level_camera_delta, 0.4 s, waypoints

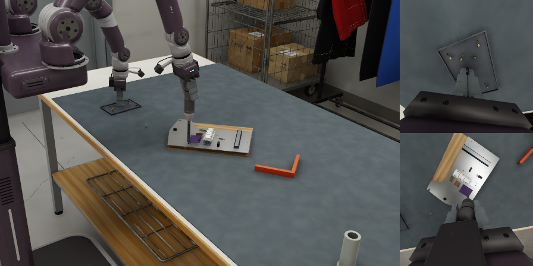R -16 637 1561, 22 97 13, 54 0 -84, 36. L -323 829 1911, -6 100 -1, 13 0 -99, 6. Base. Camera 845, 1 45 89, 100 -2 0

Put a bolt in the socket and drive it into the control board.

R500499500500500500491 L501500501500500500494 B500500500
